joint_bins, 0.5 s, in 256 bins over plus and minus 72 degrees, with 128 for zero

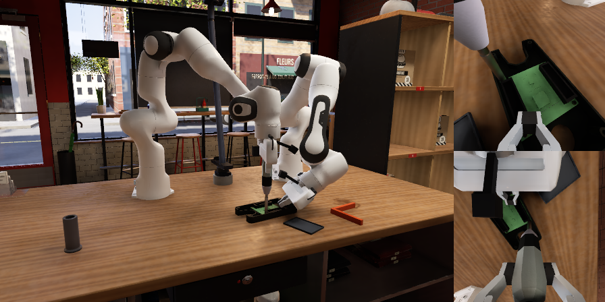R joints 19 11 20 128 -6 41 -27, 484 -18 191, 0 0 -100, 94 -34 0, 34. L joints -1 34 24 129 69 45 27, 462 62 40, -27 -77 -58, -94 34 -1, 0. Camera 1410 -541 451, -91 36 -18, 37 93 0

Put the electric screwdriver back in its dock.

128 126 128 127 129 130 127 0 128 128 128 128 128 128 128 1
